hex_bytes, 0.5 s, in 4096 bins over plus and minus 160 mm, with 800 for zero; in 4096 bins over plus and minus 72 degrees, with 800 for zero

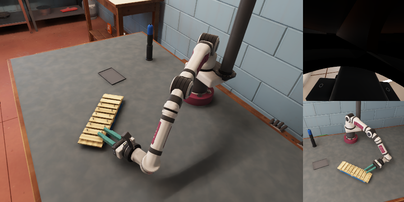R -165 641 537, -76 13 64, -64 0 -77, 20. Camera 685, 3 66 75, 100 -4 0

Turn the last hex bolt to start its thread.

7A37FE7FB7FE8E0803C68
